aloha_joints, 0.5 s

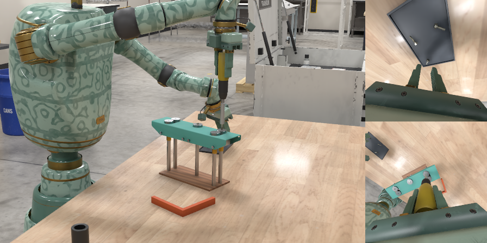R joints 112 3 -90 40 144 -127 28, 615 -80 361, 0 1 -100, 82 -58 0, 34. L joints 44 41 -49 97 67 -116 -49, 520 327 48, 24 33 -91, -80 60 1, 26. Torso joints 312. Base. Camera 1033 -1607 635, -32 91 -26, 94 34 1
[0.776, 0.708, -0.861, 1.684, 1.173, -2.026, -0.863, 0.23, 1.963, 0.056, -1.570, 0.697, 2.507, -2.208, 0.484, 0.31, 0.312, 0.000, 0.000, 0.000]

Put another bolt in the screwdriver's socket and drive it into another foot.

[0.775, 0.709, -0.861, 1.685, 1.173, -2.026, -0.863, 0.23, 1.960, 0.060, -1.570, 0.707, 2.504, -2.203, 0.485, 0.22, 0.312, 0.000, 0.000, 0.000]
